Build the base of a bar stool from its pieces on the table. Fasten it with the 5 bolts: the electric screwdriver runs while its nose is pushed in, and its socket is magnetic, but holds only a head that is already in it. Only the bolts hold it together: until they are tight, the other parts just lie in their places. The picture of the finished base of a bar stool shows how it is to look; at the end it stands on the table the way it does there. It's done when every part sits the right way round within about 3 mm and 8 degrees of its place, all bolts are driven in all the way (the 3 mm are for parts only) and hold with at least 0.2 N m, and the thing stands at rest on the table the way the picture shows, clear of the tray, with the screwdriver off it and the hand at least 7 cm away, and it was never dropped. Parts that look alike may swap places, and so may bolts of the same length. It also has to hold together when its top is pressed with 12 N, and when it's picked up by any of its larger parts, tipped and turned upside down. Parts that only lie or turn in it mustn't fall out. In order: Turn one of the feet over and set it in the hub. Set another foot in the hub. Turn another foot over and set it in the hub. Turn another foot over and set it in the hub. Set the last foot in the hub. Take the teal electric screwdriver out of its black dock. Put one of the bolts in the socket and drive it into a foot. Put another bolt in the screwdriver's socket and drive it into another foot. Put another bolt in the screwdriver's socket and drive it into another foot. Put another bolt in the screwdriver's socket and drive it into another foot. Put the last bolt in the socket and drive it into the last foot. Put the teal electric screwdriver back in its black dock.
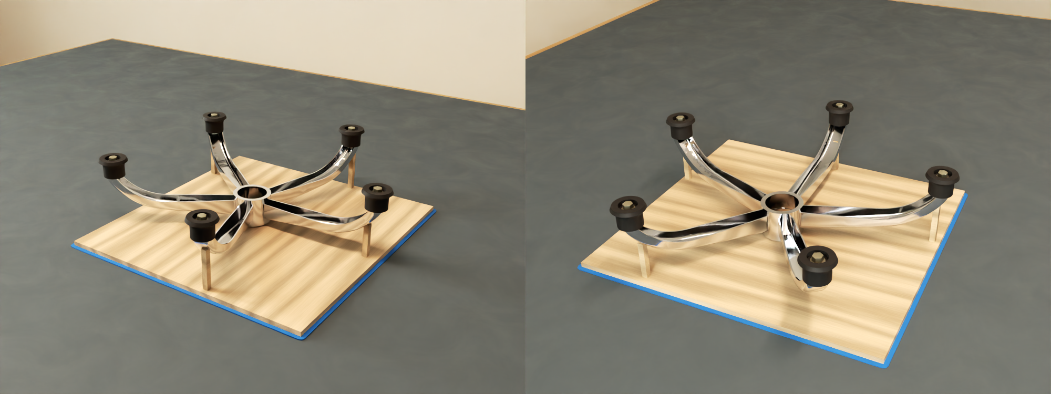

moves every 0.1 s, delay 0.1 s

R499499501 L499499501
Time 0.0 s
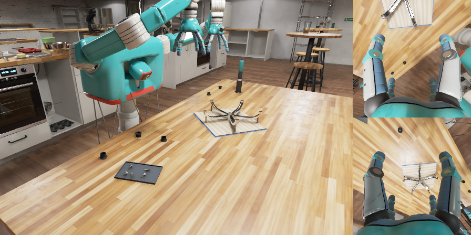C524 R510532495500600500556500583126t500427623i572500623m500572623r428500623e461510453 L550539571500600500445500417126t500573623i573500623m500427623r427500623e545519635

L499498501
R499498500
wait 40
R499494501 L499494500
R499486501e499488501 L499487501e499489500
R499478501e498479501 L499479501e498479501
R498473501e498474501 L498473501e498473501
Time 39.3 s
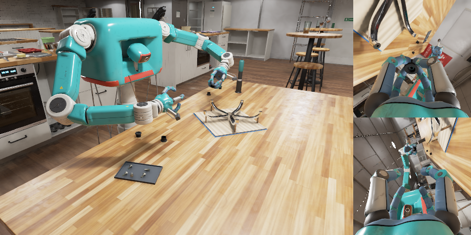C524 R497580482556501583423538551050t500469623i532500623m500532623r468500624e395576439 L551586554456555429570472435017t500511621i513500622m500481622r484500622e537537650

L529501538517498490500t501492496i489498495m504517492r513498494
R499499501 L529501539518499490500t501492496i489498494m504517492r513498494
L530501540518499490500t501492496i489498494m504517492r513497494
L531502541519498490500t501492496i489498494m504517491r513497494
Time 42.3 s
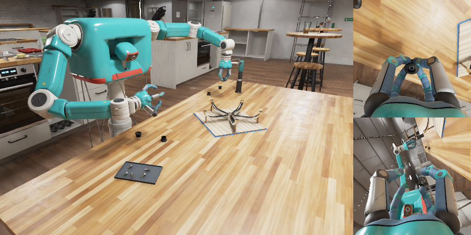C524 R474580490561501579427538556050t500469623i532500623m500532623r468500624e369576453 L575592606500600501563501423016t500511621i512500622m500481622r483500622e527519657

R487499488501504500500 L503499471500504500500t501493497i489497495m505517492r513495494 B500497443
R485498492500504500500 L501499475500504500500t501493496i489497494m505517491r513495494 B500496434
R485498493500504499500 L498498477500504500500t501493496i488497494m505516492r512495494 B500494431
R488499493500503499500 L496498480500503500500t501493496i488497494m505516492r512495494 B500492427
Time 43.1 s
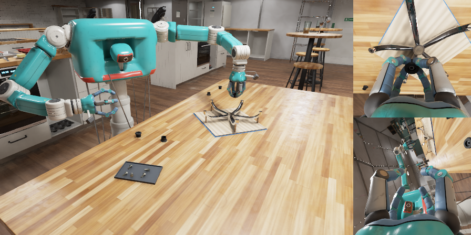C524 R429580470591500541462538585050t500469623i532500623m500532623r468500624e318575485 L573592524501600501519501402016t500511622i512500622m500482622r483500622e554523592

R498499498 L496499501t501493496i489497494m505517492r513495494 B502480430
R500499499500499500500 L498499506500499500500t501493496i489497494m505516492r513495494 B503478436
R503499499500498500500 L501499510500498501500t501493496i489497494m505516492r513495494 B503475448
R509499498500496500500 L507499518500496501500t501494496i489497494m505516492r513495494 B503473461
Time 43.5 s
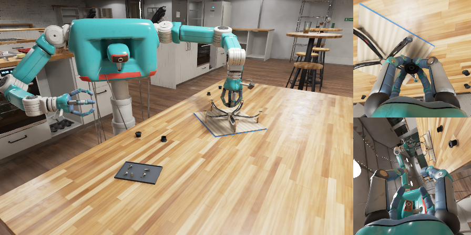C524 R407580468598500520482538591050t500469623i532500623m500532623r468500624e303575508 L559592490501600500497500400016t500511622i512500622m500482622r483500622e557523560

R513498498500495500500 L510498524500495500500t501494496i489497494m505516492r513495494 B502472468
R512498497500496500500 L508498522500496500500t501494496i489497494m505517491r513495493 B502470478
R511498499500496500500 L508498521500496500500t501493497i489497494m505517491r513495494 B501469483
R510498500500496500500 L507498518499496500500t501493497i489497494m505517491r513495494
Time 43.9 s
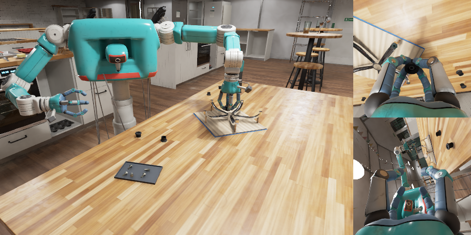C524 R402580467599500516486538592050t500469623i532500623m500532623r468500624e303575514 L555592483500600501493501400016t500511621i512500622m500482622r483500622e560520553

R510498500500497500500 L509498519500496500500t501493497i489497495m505516492r513495494
R508498499500498500500 L507498514t501493496i489497494m505516492r513495494
R504499499 L503498507500499500500t501493496i489497494m505516492r513495494
R501498500500499500500 L500498503t501493496i488497494m505516492r513495494
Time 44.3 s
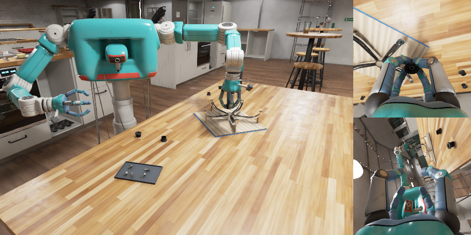C524 R405580467598500520482537591050t500469623i532500623m500532623r468500624e306576511 L558592489501600501497501400016t500511622i512500622m500482622r483500622e562518558

R501498501 L500498502t501493496i489497494m505516492r513495494
L501498502t501493496i489497494m505516492r513495494
L501498502500499500500t501493496i489497494m505516492r513495494
L500498502t501494496i489497494m505516492r513495493
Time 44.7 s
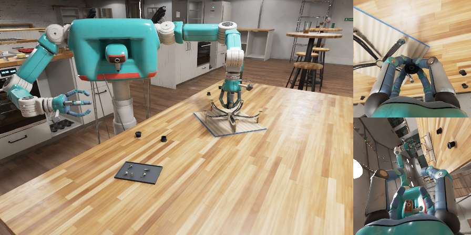C524 R406580466598500520481537591050t500469623i532500623m500532623r468500624e307576511 L558592489500600501498501400016t500511622i512500622m500482622r483500622e562518558

R500498501 Lt501494496i489497494m505516492r513495493
R500499501 Lt501493496i489497494m505516492r513495494 B500500500
L500499500t501493497i489497495m505516492r513495494
Lt501493497i489497494m505516492r513495494
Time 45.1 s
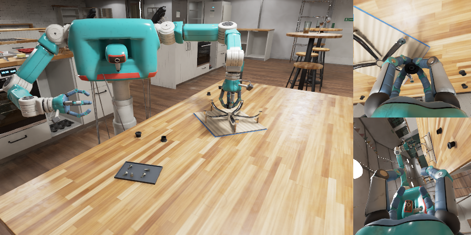C524 R406580467598500520481537591050t500469623i532500623m500532623r468500624e307576511 L558592489501600501498501400016t500511621i512500622m500482622r483500622e562518558

Lt501493497i489497494m505516492r513495494
Lt501493496i489497494m505516492r513495494
Lt501493496i489497494m505516492r513495494
Lt501493496i489497494m505516492r513495494
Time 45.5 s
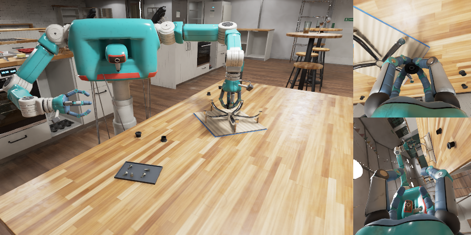C524 R406580466598500520482537591050t500469623i532500623m500532623r468500624e307576511 L558592489500600501498501400016t500511622i512500622m500482622r483500622e562518558

Lt501493496i489497494m505516492r513495494
Lt501493496i489497494m505516492r513495494
L500498501t501493496i489497494m505516492r513495494
L501499501t501494496i489497494m505516492r513495494
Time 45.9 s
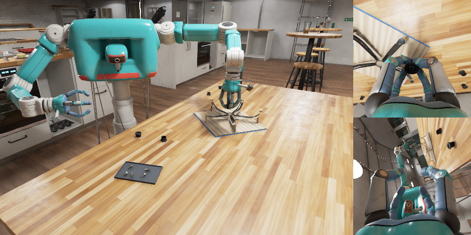C524 R406580466598500520482537591050t500469623i532500623m500532623r468500624e307576511 L558592489500600501498501400016t500511622i512500621m500482622r483500622e562518558

L502500501t501494496i489497494m505516492r513495494
L505505502t501493496i489497494m505516492r513495494
L509510504t501493497i489497495m505517492r513495494
L512514505500501500500t501493497i489497495m505516492r513495494
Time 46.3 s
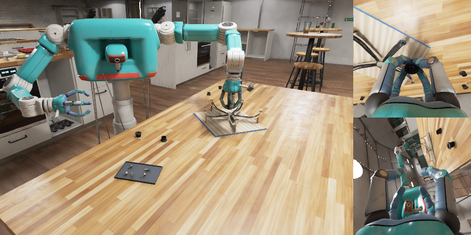C524 R406580466598500520482537591050t500469623i532500623m500532623r468500624e307576511 L559593489500600501498501400016t500511621i512500621m500482622r483500622e562518558

L512517504t501493497i489497495m505516492r513495494
L508514502t501493496i489497494m505516492r513495494
L503508501t501493496i489497494m505516492r513495494
L501502501499500500500t501493496i489497494m505516492r513495494
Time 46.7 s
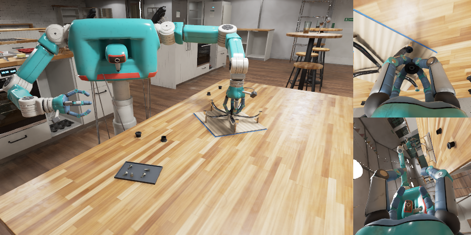C524 R406580466598500520482537591050t500469623i532500623m500532623r468500624e307576511 L564601491500600501497501400016t500511622i512500622m500482622r483500622e562521558

Lt501493496i489497494m505516492r513495494
Lt501493496i489497494m505516492r513495494
Lt501493496i489497494m505516492r513495494
Lt501493496i489497494m505516492r513495494
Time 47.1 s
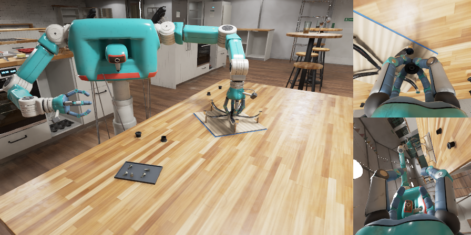C524 R406580466598500520482537591050t500469623i532500623m500532623r468500624e307576511 L564602491500600500497500400016t500511622i512500622m500482622r483500622e562522558

Lt501493496i489497494m505516492r513495494
Lt501493496i489497494m505516492r513495494
Lt501493496i489497494m505516492r513495494
Lt501493496i489497494m505516492r513495494
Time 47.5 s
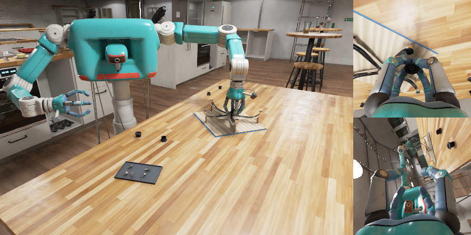C524 R406580466598500520482537591050t500469623i532500623m500532623r468500624e307576511 L564601491500600500497500400016t500511622i512500622m500482622r483500622e562522558

Lt501493496i489497494m505516492r513495494
Lt501493496i489497494m505516492r513495494
Lt501493496i489497494m505516492r513495494
Lt501493496i489497494m505516492r513495494
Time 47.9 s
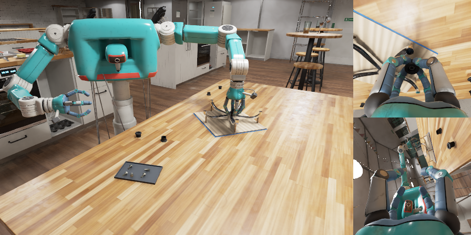C524 R406580466598500520482537591050t500469623i532500623m500532623r468500624e307576511 L564601491500600500497500400016t500511622i512500622m500482622r483500622e562522558

Lt501493496i489497494m505516492r513495494
Lt501494496i489497494m505516492r513495494
Lt501494496i489497494m505516492r513495494
Lt501494496i489497494m505516492r513495494
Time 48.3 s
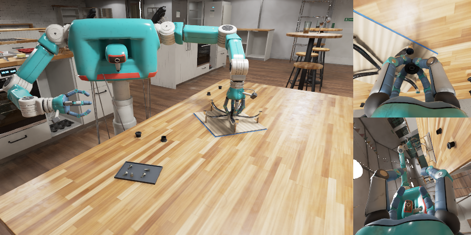C524 R406580466598500520482537591050t500469623i532500623m500532623r468500624e307576511 L564601491500600500497500400015t500510621i512500622m500482622r483500622e562522558

Lt501493496i489497494m505517491r513495493
L500499500t501494496i489497494m505517491r513495493
L501499499t501494497i489497495m505517492r513495494
L503500498t501494497i490497495m505516492r513495494
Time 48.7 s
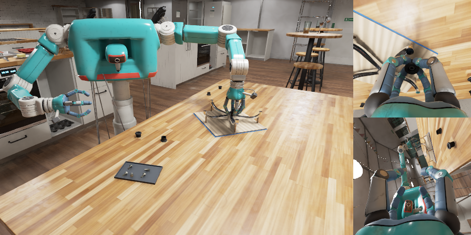C524 R406580466598500520482537591050t500469623i532500623m500532623r468500624e307576511 L564602491500600500497500400015t500511621i512500622m500482622r483500622e562522558

L504501497t501493497i489497494m505516492r513495494
L503502497t501493497i489497494m505516492r513495494
L503502498t501493496i489497494m505516492r513495494
L504502498t501493496i489497494m505516492r513495494
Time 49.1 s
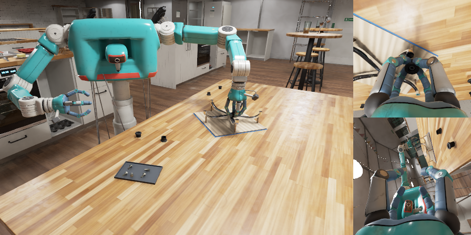C524 R406580466598500520482537591050t500469623i532500623m500532623r468500624e307576511 L566603489500600500497500400015t500511622i512500622m500482622r483500622e562523557

L504502499t501493496i489497494m505516492r513495494
L504502499t501494496i489497494m505515492r513495494
L504501499t501494496i489497494m505515492r513495494
L503501499t501494496i489497494m505516492r513495494
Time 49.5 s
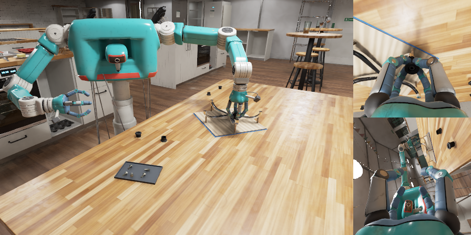C524 R406580466598500520482537591050t500469623i532500623m500532623r468500624e307576511 L567604488500600500497500400015t500510621i512500622m500482622r483500622e561524556

L503502499t501494497i489497494m505516492r513495494
L502503500t501494497i489497494m505516492r513495494
L501504501t501494497i489497494m505516492r513495494
L500504502t501493497i490497495m505516492r513495494
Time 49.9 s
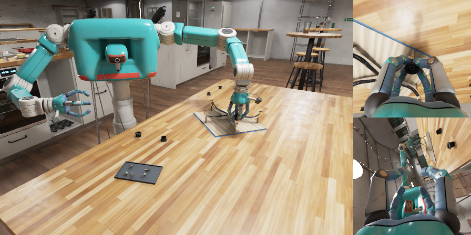C524 R406580466598500520482537591050t500469623i532500623m500532623r468500624e307576511 L569606488500600500497500400015t500511621i512500621m500482622r483500622e561526555

L499504501t501493497i490497495m505516492r513495494
L499504502t501493497i490497495m505517492r513495494
L499505502t501493496i490497495m505516492r513495494
L499504502t501493496i490497495m505516492r513495494
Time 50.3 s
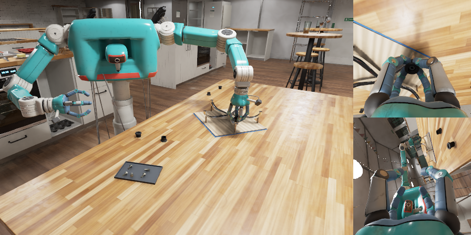C524 R406580466598500520482537591050t500469623i532500623m500532623r468500624e307576511 L569608488500600500497500400015t500511622i512500622m500482622r483500622e561527555

L500499501500500500500t501493496i490497495m505514493r513495494
Lt501493496i490497495m505514493r513495494
L499499502t501493496i489497494m505515493r513495494
Lt501493496i489497494m505515492r513495494
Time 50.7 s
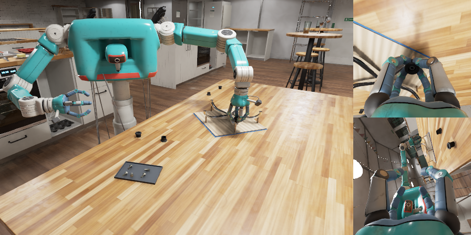C524 R406580466598500520482537591050t500469623i532500623m500532623r468500624e307576511 L569608488500600500497500400015t500511622i512500621m500482622r483500622e561527555

Lt501493496i490497495m505516492r513495494
Lt501493496i489497495m505516492r513495494
Lt501493496i489497495m505515493r513495494
Lt501493496i489497494m505515492r513495494
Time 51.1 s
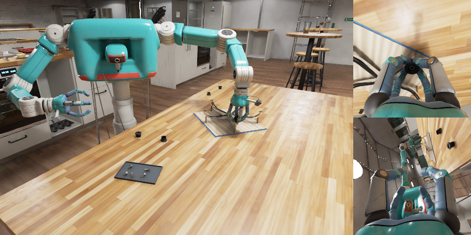C524 R406580466598500520482537591050t500469623i532500623m500532623r468500624e307576511 L569608488500600500497500400015t500511622i512500622m500483621r483500622e561527555

Lt500496498i494499497m503508496r507497497
Lt500499500i499500500m500501500r501500500
Lt500502500i501500500m500499500r498500500
Lt500503500i503500500m500497500r497500500
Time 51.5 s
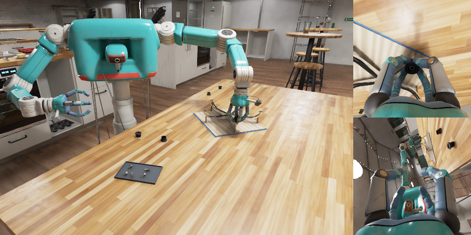C524 R406580466598500520482537591050t500469623i532500623m500532623r468500624e307576511 L569608488500600500497500400016t500512622i513500622m500482622r483500622e561527555

Lt500504500i504500500m500496500r496500500
Lt500511500i510500500m500491500r491500500
Lt500518500i517500500m500486501r486500501
Lt500515501i514500501m500490501r490500501
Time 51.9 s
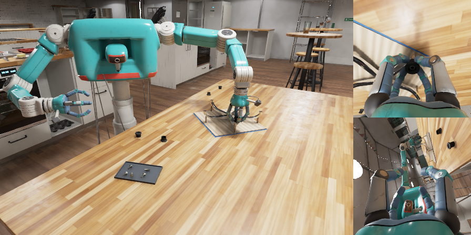C524 R406580466598500520482537591050t500469623i532500623m500532623r468500624e307576511 L569609488500600500497500400026t500517622i517500622m500478622r478500622e561527555

Lm500495501
hold
L500495501
L499492501i501500500
